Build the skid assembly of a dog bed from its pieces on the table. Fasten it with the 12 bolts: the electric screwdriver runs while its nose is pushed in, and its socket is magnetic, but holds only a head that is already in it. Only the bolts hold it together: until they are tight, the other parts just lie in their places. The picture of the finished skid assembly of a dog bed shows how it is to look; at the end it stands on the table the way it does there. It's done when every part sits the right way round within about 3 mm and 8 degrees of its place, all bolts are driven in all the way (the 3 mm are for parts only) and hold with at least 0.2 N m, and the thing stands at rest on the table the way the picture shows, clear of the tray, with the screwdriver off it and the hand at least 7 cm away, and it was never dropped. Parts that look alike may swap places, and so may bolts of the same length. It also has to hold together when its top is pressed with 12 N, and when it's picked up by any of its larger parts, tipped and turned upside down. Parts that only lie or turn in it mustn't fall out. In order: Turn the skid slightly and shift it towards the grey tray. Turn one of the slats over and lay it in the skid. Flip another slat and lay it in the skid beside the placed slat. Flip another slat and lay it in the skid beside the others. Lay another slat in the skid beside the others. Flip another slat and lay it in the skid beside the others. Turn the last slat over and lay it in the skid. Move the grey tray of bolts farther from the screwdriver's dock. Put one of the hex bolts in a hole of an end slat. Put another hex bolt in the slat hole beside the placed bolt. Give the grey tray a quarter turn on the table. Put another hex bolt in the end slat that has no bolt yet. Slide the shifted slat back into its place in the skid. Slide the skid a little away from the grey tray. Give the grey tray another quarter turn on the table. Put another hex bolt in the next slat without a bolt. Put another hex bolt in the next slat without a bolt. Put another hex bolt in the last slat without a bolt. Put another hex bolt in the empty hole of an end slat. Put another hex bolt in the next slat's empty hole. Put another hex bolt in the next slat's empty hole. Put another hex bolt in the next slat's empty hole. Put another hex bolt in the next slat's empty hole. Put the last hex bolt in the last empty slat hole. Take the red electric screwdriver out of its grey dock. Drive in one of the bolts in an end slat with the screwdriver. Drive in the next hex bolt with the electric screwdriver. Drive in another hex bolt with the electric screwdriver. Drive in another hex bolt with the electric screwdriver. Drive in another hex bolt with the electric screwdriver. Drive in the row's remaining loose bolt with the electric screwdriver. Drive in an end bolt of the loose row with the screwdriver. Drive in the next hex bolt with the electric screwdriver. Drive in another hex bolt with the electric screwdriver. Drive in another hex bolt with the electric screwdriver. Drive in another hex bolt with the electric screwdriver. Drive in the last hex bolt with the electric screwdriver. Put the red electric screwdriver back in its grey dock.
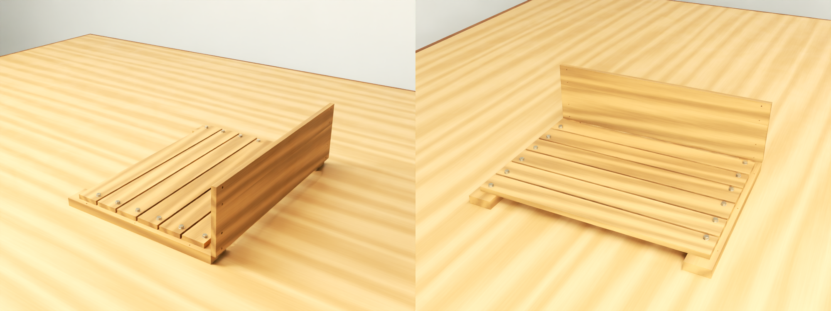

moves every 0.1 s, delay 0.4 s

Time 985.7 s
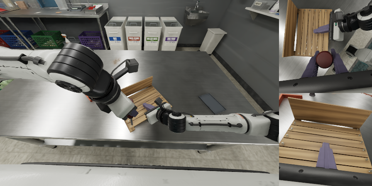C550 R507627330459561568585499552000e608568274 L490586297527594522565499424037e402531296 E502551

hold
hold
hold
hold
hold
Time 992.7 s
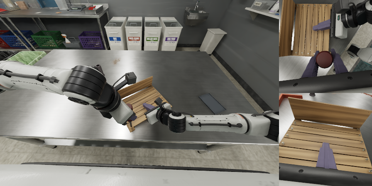C550 R507627330459561568585499552000e608568275 L489596298527594522565499424037e400537295 E502551

hold
hold
hold
hold
hold
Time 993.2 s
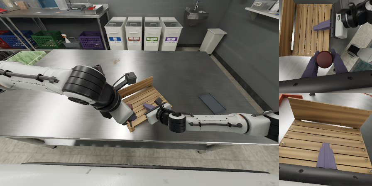C550 R507627330459561568585499552000e608568275 L489596298527594522565499424037e400537295 E502551

hold
hold
hold
hold
hold
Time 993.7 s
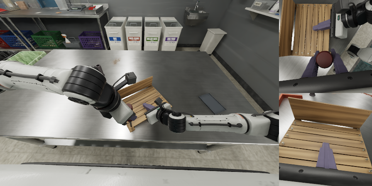C550 R507627330459561568585499552000e608568275 L489596298527594522565499424037e400537295 E502551

hold
hold
hold
hold
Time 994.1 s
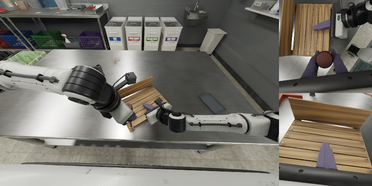C550 R507627330459561568585499552000e608568275 L489596298527594522565499424037e400537295 E502551

hold
hold
hold
hold
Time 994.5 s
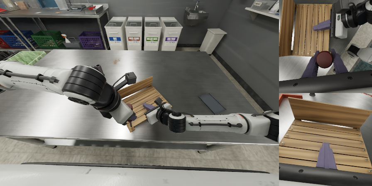C550 R507627330459561568585499552000e608568275 L489596298527594522565499424037e400537295 E502551

hold
hold
hold
hold
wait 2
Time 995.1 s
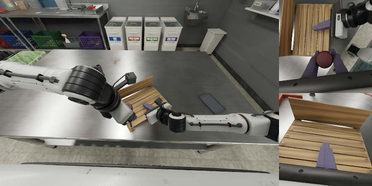C550 R507627330459561568585499552000e608568275 L489596298527594522565499424037e400537295 E502551

hold
hold
hold
hold
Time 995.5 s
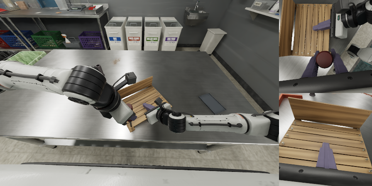C550 R507627330459561568585499552000e608568275 L489596298527594522565499424037e400537295 E502551

hold
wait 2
L500505500
L500502500
L500496500
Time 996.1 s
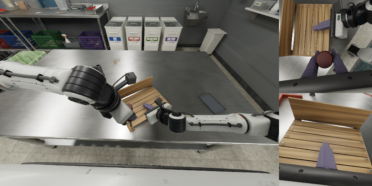C550 R507627330459561568585499552000e608568275 L489596298527594522565499424037e400537295 E502551

L500491500e500491500
L500486500
L498481503
L494482510
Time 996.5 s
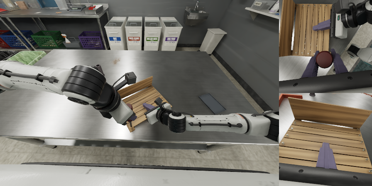C550 R507627330459561568585500552000e608568274 L489595297527594522565499424037e400536295 E502551

L491486515
L491492516
L493497513
L496499508
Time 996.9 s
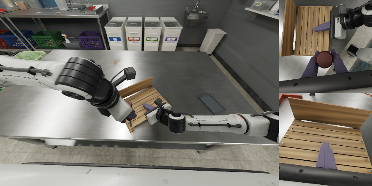C550 R507628330459561568585500552000e607569274 L488590298527594522565499424037e398533294 E502551

hold
hold
R502505499499500499500
hold
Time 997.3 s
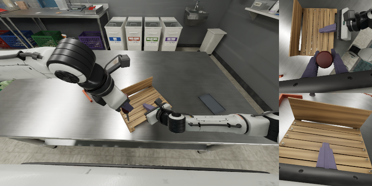C550 R507628329459561568585500552000e608569274 L484587304527594522565499424037e395532292 E502551

hold
hold
hold
hold
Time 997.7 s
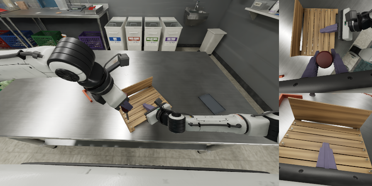C550 R507628329459561568585499552000e608569274 L484587305527594522565499424037e395532292 E502551

hold
hold
hold
hold
